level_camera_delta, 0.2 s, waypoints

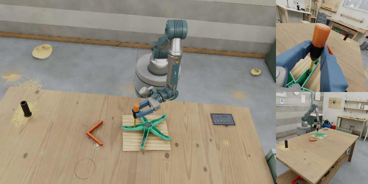R 40 1113 974, -87 25 -43, -44 0 90, 31. Base. Camera 1283, 4 70 71, 100 -6 0

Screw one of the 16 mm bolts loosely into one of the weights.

R500502500500500500491 B500500500
